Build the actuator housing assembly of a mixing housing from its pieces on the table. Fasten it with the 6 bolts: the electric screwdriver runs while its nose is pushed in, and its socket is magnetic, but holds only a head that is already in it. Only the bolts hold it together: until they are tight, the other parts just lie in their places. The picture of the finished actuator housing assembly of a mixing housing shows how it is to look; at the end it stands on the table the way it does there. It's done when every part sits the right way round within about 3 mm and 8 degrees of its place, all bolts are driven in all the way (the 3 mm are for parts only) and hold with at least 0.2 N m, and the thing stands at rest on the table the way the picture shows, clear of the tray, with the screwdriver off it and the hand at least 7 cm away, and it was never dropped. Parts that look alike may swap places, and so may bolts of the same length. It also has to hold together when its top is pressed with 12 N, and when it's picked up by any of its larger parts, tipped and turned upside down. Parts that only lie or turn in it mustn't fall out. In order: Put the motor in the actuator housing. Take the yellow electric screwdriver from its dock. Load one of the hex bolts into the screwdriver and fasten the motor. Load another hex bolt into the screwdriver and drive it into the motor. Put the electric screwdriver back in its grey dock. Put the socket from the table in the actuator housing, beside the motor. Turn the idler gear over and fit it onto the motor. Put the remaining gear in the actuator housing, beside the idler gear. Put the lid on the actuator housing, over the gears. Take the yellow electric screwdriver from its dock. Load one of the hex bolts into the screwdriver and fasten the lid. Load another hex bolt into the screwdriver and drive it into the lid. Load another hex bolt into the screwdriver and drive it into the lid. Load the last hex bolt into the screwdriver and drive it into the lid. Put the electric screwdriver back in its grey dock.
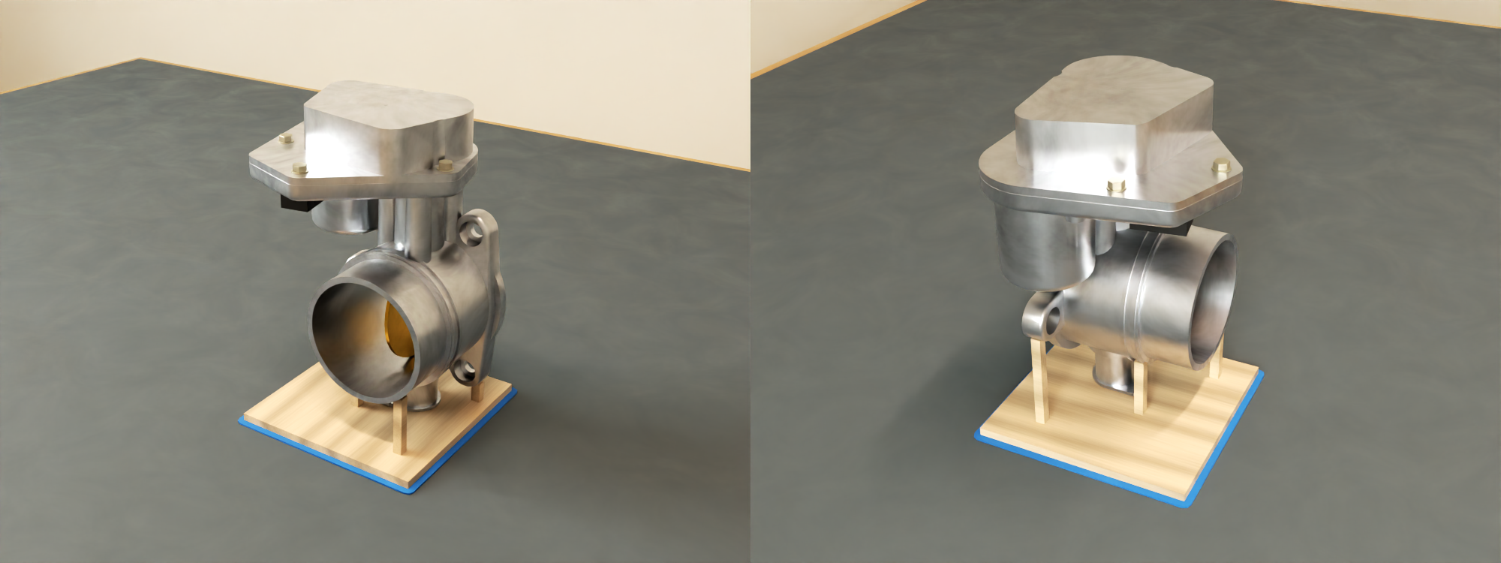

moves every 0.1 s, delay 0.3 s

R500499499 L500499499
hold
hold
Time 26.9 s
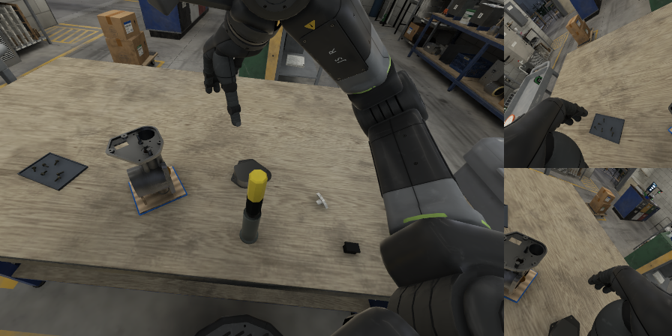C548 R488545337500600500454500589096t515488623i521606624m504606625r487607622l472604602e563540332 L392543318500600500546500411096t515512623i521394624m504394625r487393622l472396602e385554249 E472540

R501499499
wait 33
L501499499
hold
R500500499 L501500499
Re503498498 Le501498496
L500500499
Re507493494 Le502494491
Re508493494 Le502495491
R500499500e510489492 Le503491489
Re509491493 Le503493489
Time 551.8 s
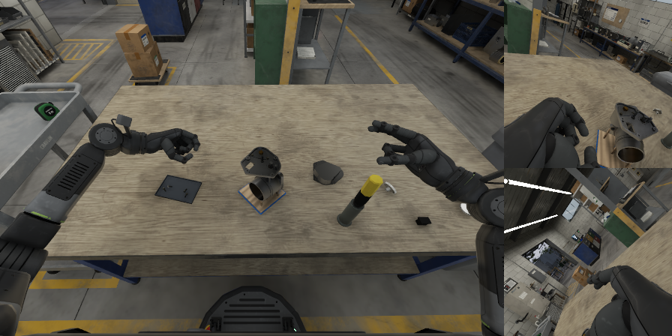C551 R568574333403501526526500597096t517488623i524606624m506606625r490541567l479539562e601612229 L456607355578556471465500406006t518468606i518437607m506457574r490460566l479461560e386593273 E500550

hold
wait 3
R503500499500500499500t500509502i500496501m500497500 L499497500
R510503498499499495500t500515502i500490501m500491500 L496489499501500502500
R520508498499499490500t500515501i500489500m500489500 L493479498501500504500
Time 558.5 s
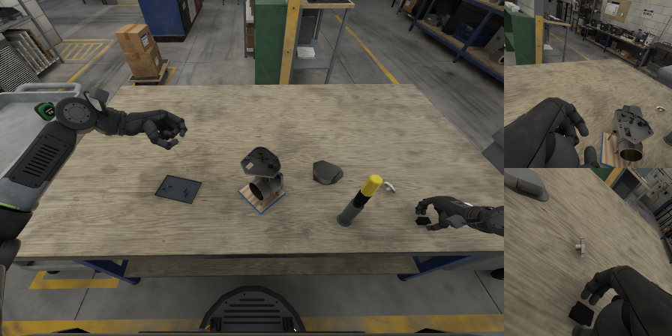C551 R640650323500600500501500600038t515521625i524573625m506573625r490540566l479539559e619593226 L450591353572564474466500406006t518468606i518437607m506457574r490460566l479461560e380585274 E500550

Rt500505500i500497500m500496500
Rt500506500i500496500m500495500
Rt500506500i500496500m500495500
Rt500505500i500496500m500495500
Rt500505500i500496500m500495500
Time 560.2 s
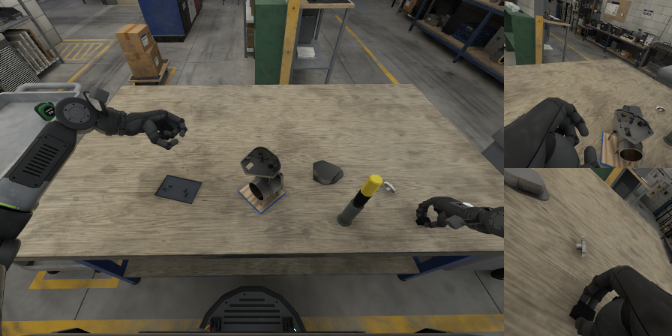C551 R640650323501600500501500600017t515532624i523565625m506564625r490540562l479540556e619594226 L450591353572564474466500406006t518468606i518437607m506457574r490460566l479461560e380585274 E500550

Rl500501498
Rr500501498l500501498
hold
Rl500501499
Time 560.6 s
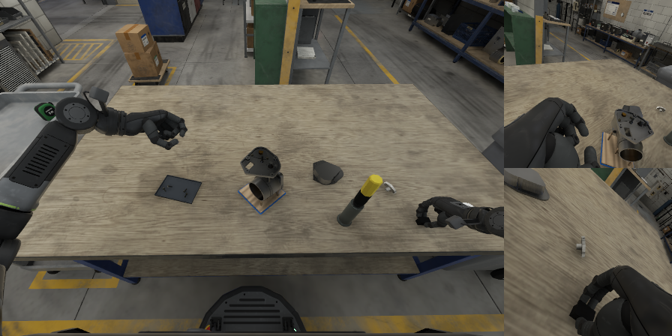C551 R640650323500600500501500600017t515532624i523565625m506564625r490540558l479541552e619594226 L450591353572564474466500406006t518468606i518437607m506457574r490460566l479461560e380585274 E500550

Rr499501499
hold
Rr499501499
Rr500502499
hold
hold
hold
Rt500513496
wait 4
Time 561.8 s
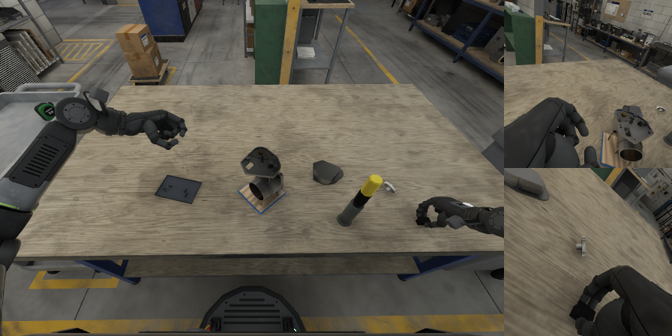C551 R640650323501600500501500600017t515532624i523565625m506564625r490543556l478542551e619594226 L450591353572564474466500406006t518468606i518437607m506457574r490460566l479461560e380585274 E500550

hold
hold
Rt501513496
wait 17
Ri500494498
hold
Rm499491497
R500498500
R499491501i499494499
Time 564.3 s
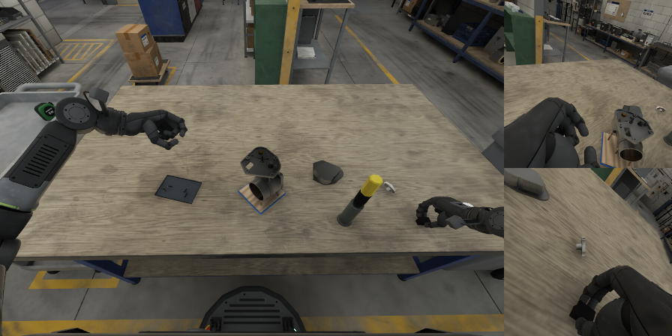C551 R640650323501600500501500600017t515532624i524564625m506564625r490543556l478542551e619594226 L450591353572564474466500406006t518468606i518437607m506457574r490460566l479461560e380585274 E500550

R499482501m500492497
R498471501
R496465502500499500500
R487463509500497500500
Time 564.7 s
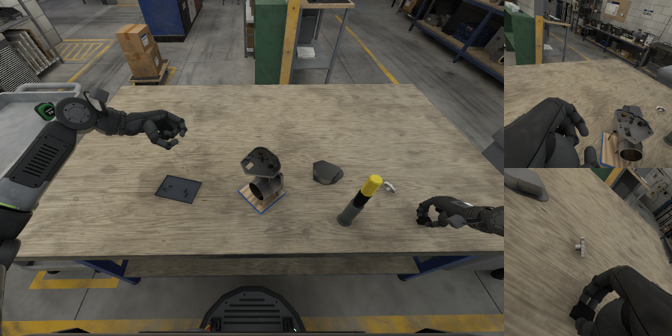C551 R640647323500600500501500600017t515532624i524564625m506563626r490543556l478542551e620593225 L450591353572564474466500406006t518468606i518437607m506457574r490460566l479461560e380585274 E500550

R476466516500494500500
R465470524500492500500
R459475528500490500500
R457477530500490500500
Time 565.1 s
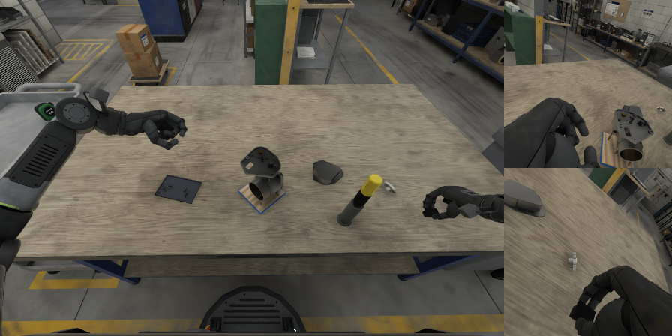C551 R637636325501600500499500600017t515532624i524564625m506563626r490543556l478542551e622589225 L450591353572564474466500406006t518468606i518437607m506457574r490460566l479461560e380585274 E500550

R457476530500489500500
R457476529500490501500
R457477528500490501500
R455477527500490501500
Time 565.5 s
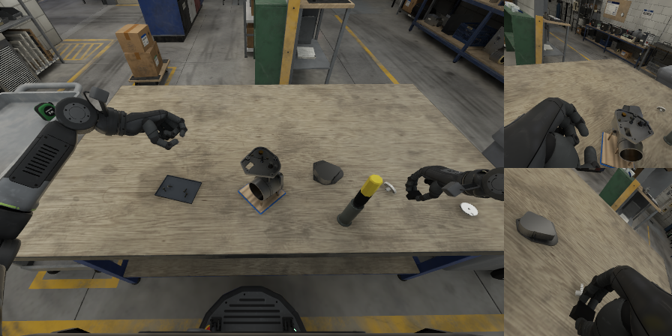C551 R620625337501600500485500599017t515532624i524564625m506563625r490543556l478542551e626584237 L450591353572564474466500406006t518468606i518437607m506457574r490460566l479461560e380585274 E500550

R454477526500490500500
R450478523501489500500
R448479519501489500500i499494498
R446480514500490501500
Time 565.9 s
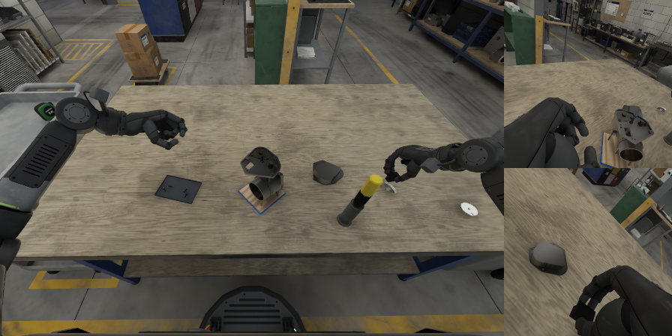C551 R605618347501600499473501596017t515532624i524564625m506563625r490543556l478542551e625584247 L450591353572564474466500406006t518468606i518437607m506457574r490460566l479461560e380585274 E500550

R447481511500491500500
R446481509501490500500
R445481507501490500500
R445480507500490501500
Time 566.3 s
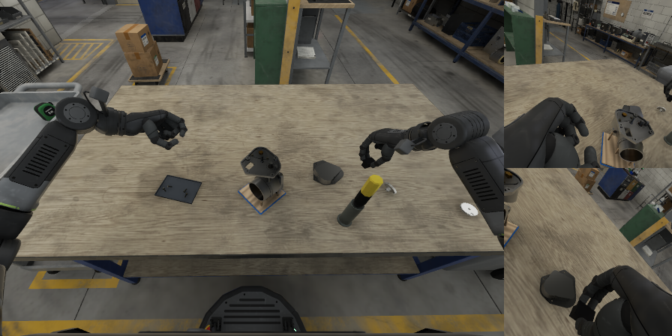C551 R583609354501600499459501591017t515532624i524564625m506563625r490543556l478542551e618588265 L450591353572564474466500406006t518468606i518437607m506457574r490460566l479461560e380585274 E500550

R445480508500490501500
R446482508500491501500
R445485506500491500500
R445489503500491500500
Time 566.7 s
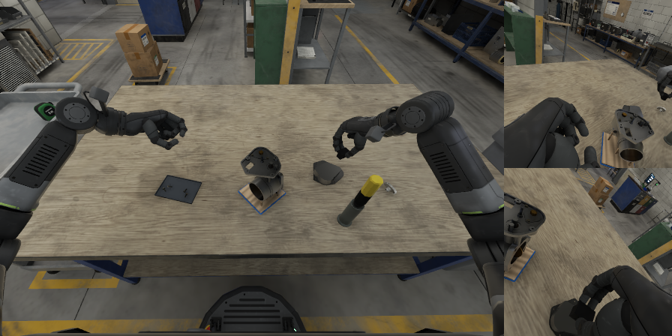C551 R562602358501600500447500585017t515532624i524564625m506563625r490543556l478542551e609589278 L450591353572564474466500406006t518468606i518437607m506457574r490460566l479461560e380585274 E500550

R444493499501491500500
R444497496501491501500
R443501493500492501500
R443503492500492500500
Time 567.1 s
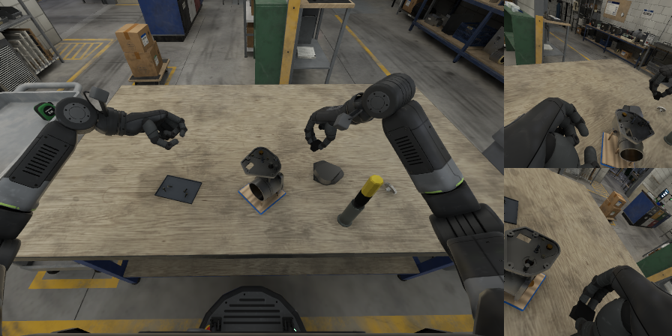C551 R540598360501600500437501578017t515532624i524564625m506563625r490543556l478542551e598589290 L450591353572564474466500406006t518468606i518437607m506457574r490460566l479461560e380585273 E500550

R443504491500492500500
R444504490501492500500
R446505490501493501500
R452509490500494501500
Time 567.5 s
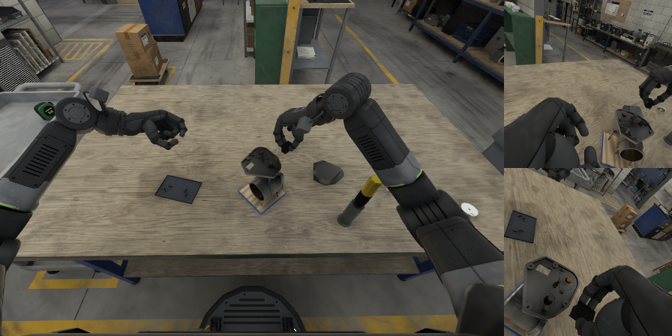C551 R521599358501600500430501571017t515532624i524564625m506563625r490543556l478542551e589590295 L450591353572564474466500406006t518468606i518437607m506457574r490460566l479461560e380585273 E500550

R462513491500495501500
R478517494500496500500
R492519496
R500513499
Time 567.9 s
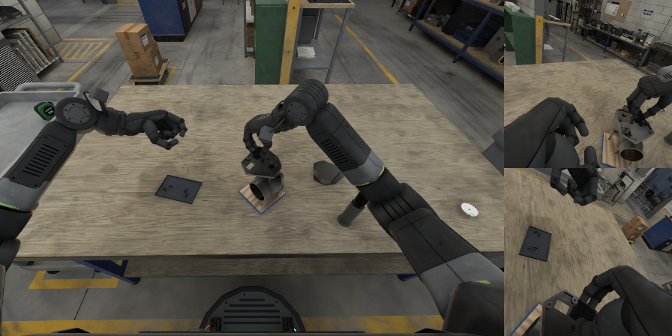C551 R499603354500600500423500564017t515532624i524564625m506563625r490543556l478542551e574592301 L450591353572564474466500406006t518468606i518437607m506457574r490460566l479461560e380585273 E500550

R502506499
hold
Rm500492496
hold
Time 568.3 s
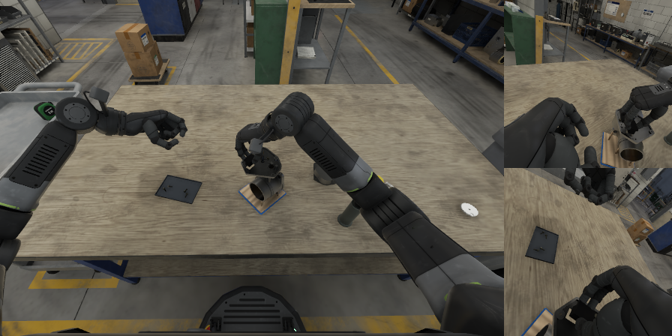C551 R497608353501600500422500562017t515532624i524564625m506563625r490543556l478542551e573595299 L450591353572564474466500406006t518468606i518437607m506457574r490460566l479461560e380585273 E500550

Rt501513497
hold
hold
Rt501514496
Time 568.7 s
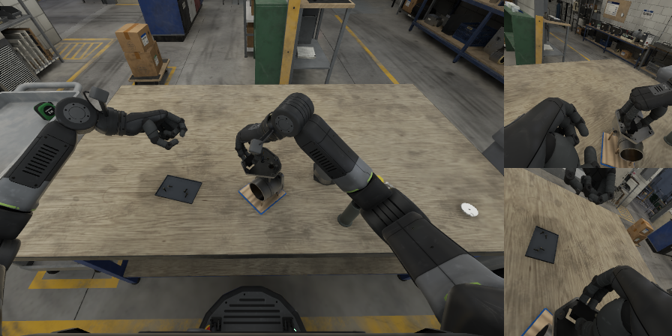C551 R497608353501600500422500562017t515532624i524564625m506563625r490543556l478542551e573595299 L450591353572564474466500406006t518468606i518437607m506457574r490460566l479461560e380585273 E500550

Rm499493498
hold
hold
hold
